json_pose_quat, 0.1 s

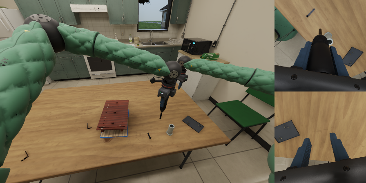R 761 -456 1040, 0 0 -100, 94 34 0, 40. L 537 -244 1092, 0 1 -100, 65 -76 -1, 36. Base. Camera 151 -22 1490, 79 -13 -60, -16 -99 0
{"right": {"position": [0.761, -0.456, 1.040], "rotation": [0.001, -0.573, -0.820, -0.002], "gripper": 0.040}, "left": {"position": [0.537, -0.244, 1.092], "rotation": [0.003, -0.939, -0.344, -0.001], "gripper": 0.036}, "base": [0.000, 0.000, 0.000]}

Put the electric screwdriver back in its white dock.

{"right": {"position": [0.761, -0.456, 1.041]}, "left": {"position": [0.530, -0.292, 1.082], "rotation": [0.001, -0.939, -0.344, -0.002], "gripper": 0.000}}
